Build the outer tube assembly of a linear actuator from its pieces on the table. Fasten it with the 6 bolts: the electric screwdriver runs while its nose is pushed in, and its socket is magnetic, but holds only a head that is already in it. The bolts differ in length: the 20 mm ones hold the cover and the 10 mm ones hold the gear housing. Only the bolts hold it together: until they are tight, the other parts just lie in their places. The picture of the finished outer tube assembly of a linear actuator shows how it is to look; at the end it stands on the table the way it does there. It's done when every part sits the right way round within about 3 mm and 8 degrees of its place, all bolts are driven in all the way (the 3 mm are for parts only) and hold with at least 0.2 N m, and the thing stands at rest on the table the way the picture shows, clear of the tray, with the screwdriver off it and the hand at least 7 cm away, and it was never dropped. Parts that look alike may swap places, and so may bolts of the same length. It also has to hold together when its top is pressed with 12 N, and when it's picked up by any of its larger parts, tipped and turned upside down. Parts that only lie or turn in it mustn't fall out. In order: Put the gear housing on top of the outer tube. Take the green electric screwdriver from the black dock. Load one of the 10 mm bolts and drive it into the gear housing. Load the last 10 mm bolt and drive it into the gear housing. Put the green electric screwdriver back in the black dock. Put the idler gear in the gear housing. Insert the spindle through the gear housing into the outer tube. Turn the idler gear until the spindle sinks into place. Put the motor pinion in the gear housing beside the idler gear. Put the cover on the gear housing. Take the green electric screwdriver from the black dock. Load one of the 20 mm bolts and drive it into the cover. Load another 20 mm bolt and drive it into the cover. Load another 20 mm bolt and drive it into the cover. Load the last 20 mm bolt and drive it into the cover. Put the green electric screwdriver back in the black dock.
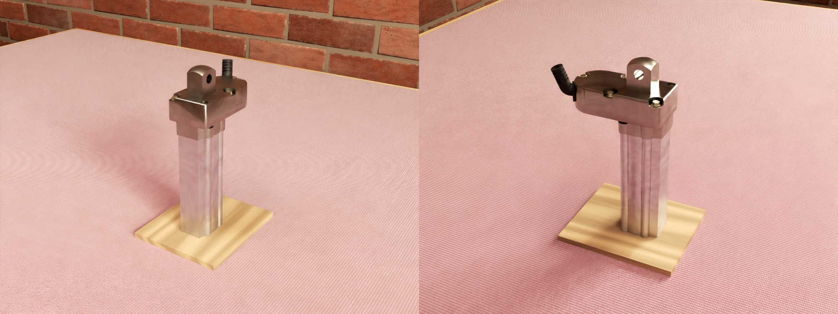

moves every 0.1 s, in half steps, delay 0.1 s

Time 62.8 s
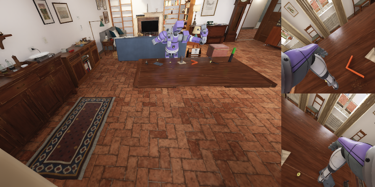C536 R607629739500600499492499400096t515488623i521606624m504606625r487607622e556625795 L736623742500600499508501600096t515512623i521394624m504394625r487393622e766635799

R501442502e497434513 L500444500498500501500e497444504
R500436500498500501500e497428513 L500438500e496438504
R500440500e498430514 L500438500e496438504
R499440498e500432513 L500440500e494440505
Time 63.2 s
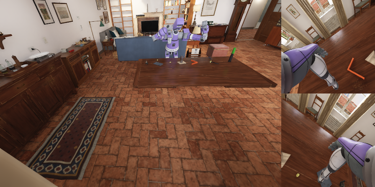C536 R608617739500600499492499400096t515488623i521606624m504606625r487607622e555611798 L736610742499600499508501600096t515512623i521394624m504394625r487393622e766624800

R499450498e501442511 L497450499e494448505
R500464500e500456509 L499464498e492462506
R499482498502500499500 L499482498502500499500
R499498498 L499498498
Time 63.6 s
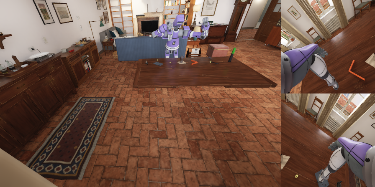C536 R608608739500600499492499400096t515488623i521606624m504606625r487607622e555598800 L736601742499600499508501600096t515512623i521394624m504394625r487393622e765613800

hold
hold
hold
hold
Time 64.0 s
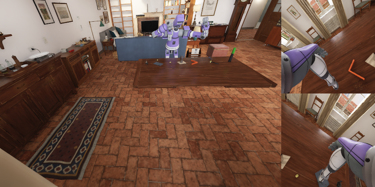C536 R607608739500600500492500400096t515488623i521606624m504606625r487607622e555598800 L736601742500600500508500600096t515512623i521394624m504394625r487393622e765613800

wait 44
Li501500500r500511501
Li502500500m501500500r500542494
Lm502500500r502564467
Li502500500r503552448
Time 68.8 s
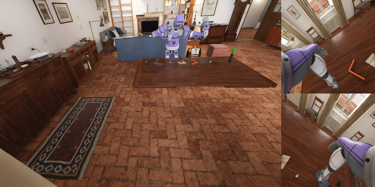C536 R607607739500600500492500400096t515488623i521606624m504606625r487607622e555597800 L736601742500600499508501600096t515512623i522395624m504394625r487422620e765613800

Lr503524455
Lr501503476
Lr500500492
Lr500499496
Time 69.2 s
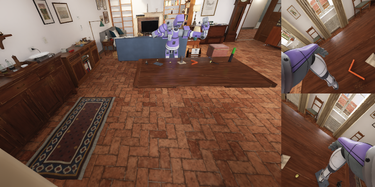C536 R607607739500600500492500400096t515488623i521606624m504606625r487607622e555597800 L736601742500600499508501600096t515512623i524395624m506394625r490460569e765613800

hold
hold
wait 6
L502508499t500495501i500509501m500506500e510500511
L504524500500498504500t500489501i500514501m500511500
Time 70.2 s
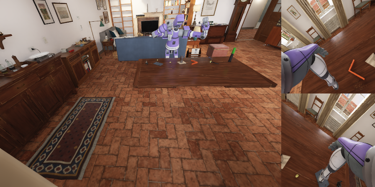C536 R607607739500600500492500400096t515488623i521606624m504606625r487607622e555597800 L736601742500600499508501600096t515512623i524395624m506394625r490459566e765613800

L511546499500496509500t500489501i500514500m500512500
L515568499498492514500t500487500i500511500m500512500
L520584499499492516500t500488500i500505500m500512500
L520590499499492516500t500489500i500506500m500511500e536534578
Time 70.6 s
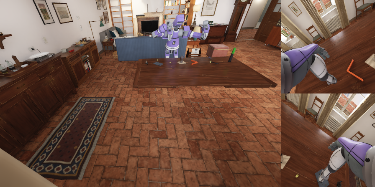C536 R607607739500600500492500400096t515488623i521606624m504606625r487607622e555598800 L738612742493600499504502600072t515498624i524412625m506409625r490459566e769618807

L521596498500490518500t500494500i500505500m500505500
L522596500498490519500t500496500i500502500
L522596500498490519500t501486499i499507500m500506499r500500498e509550563
L522600500500490518500t501476497i499511499m500511498r500500497
